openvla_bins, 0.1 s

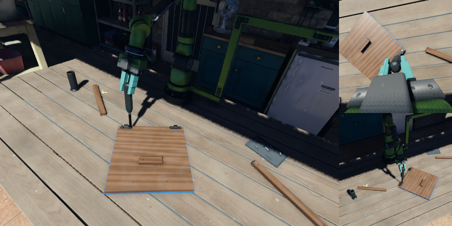R -159 -90 703, -27 90 34, -84 -39 38, 29. Camera 593, 8 -78 -62

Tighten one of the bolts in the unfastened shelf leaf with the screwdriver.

128 128 128 128 128 128 3
